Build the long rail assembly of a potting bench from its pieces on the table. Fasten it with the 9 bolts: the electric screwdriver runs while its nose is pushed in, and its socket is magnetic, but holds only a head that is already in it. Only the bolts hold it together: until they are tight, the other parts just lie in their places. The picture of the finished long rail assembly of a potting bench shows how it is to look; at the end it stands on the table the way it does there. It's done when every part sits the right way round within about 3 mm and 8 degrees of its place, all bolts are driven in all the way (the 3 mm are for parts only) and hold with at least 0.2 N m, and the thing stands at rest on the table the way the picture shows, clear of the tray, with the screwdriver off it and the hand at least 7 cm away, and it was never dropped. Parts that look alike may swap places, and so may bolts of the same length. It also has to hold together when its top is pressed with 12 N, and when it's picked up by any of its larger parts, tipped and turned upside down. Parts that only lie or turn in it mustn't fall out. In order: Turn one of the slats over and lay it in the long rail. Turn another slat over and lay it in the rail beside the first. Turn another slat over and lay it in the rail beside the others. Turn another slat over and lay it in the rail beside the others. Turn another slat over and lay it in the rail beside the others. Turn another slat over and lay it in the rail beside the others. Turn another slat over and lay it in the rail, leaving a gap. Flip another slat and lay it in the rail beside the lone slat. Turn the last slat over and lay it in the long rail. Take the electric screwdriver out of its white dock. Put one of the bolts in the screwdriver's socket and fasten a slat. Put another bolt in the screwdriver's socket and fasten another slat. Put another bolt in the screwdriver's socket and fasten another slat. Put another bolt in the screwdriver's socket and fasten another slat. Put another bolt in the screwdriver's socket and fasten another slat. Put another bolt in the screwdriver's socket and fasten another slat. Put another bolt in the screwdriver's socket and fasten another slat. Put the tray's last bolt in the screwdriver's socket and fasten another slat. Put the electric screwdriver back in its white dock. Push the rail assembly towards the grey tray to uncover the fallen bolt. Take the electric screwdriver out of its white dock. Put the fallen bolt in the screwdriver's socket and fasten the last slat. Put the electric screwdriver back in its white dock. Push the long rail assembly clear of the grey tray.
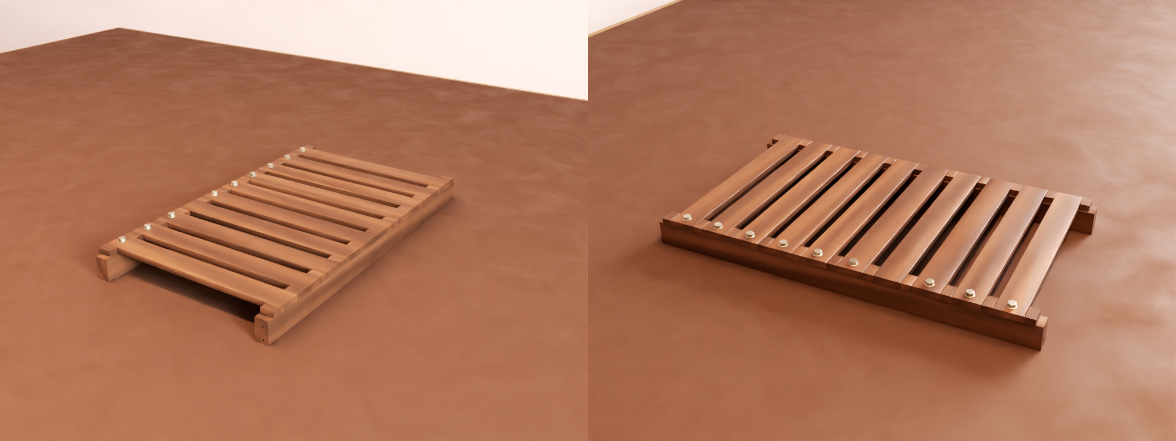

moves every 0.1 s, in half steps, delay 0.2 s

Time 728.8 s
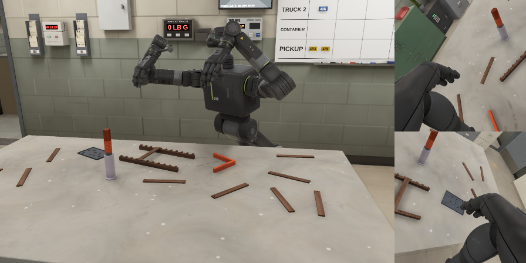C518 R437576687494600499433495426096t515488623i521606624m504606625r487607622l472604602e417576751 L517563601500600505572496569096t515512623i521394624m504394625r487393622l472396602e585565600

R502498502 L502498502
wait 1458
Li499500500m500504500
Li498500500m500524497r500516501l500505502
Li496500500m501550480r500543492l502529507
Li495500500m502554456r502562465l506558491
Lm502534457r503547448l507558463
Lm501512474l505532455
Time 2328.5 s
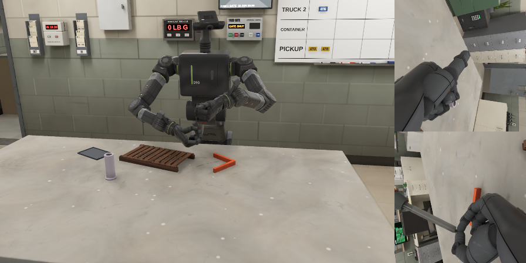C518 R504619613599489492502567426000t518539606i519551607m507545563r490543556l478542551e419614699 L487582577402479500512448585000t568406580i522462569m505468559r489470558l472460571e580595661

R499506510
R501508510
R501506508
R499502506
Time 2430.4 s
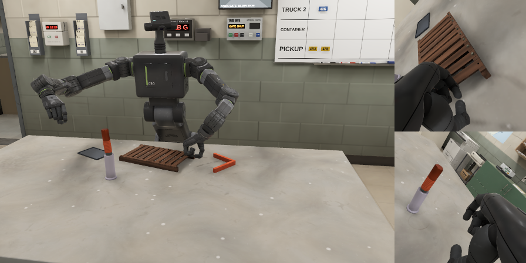C518 R352605595525593472555463426028t516517607i516577607m507543574r490541566l479539560e331581695 L492652600504600502587498450000t518463604i519445605m506457570r490460562l479460556e535592662

L482500512t500496499i500504499m500500497l500500498
L480498512t500495499i501504499m500500497r500499498l500499498
L479498512t500494498i501504499r500499498l500499498
L479500512i501505498m500499498
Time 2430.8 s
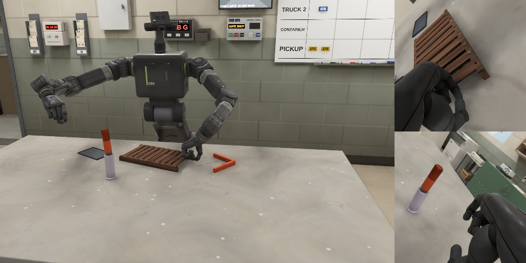C518 R352605595525593472555463426028t516517607i516577607m507543574r490540566l478539560e331581695 L490655602504600502587498450000t518460604i520449605m506457566r491460559l479460553e535594662

L479500512t500493497r499499499l500499499
L480500514i500505498m500499499r499499499
L478502514t500492496i500506497m500499499r499498499
L478502514
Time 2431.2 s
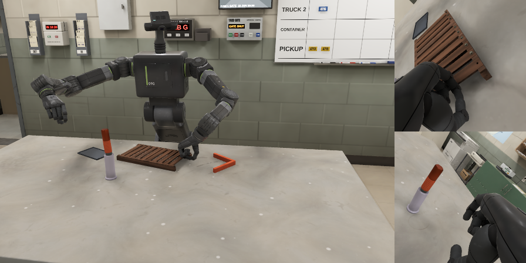C518 R352605595525593472555463426028t516517607i516577607m507543574r490541566l479539560e331581695 L485655604503600502587498450000t518460605i520450606m506456563r490459557l479459551e535595663

L476500513t501491496
L476500513i502506496e498498500
L474500513
L476500513t501491495
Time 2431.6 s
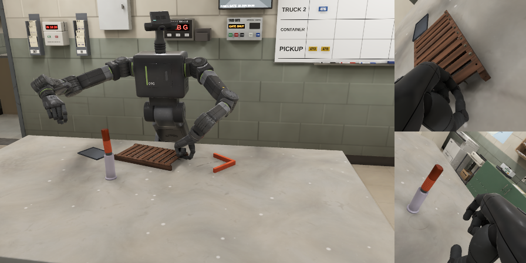C518 R352605595525593472555463426028t516517607i516577607m507543574r490541566l479539560e331581695 L482655606503600502587498450000t518460606i519450607m506455562r490457556l478458551e535596663

L476500513i502507496
L478500514
L480498514
L485496510
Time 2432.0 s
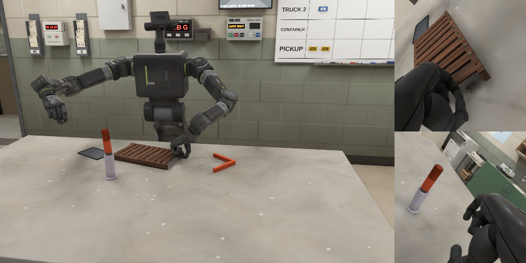C518 R352605595525593472555463426028t516517607i516577607m507543574r490541566l479539560e331581695 L477655608503600502587498450000t518460606i519450607m506455562r490457556l478458551e535596664

L498488502t501494496i501503497m500500502r500501502l500501501
L513474495t500498499i500498500m500501504r500501504l501502505
L519452494t500507500i499490500m500501510r500502508l500501505
L514438498t499503500i499495501m500501506r500501505l500501504
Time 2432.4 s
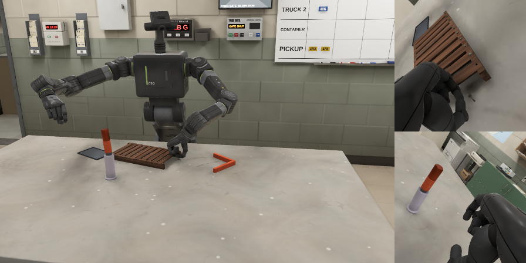C518 R352605595525593472555463426028t516517607i516577607m507543574r490541566l479539560e331581695 L474654609504600502587498450000t518460606i519450607m506455563r490458556l478459551e535596664

L508440499t500508501i499492501
L506452499t500510502i499490501m500500502r500500502l500500502
L502472498t500511501i499489500l500500502
L502490500m500500504r500500502
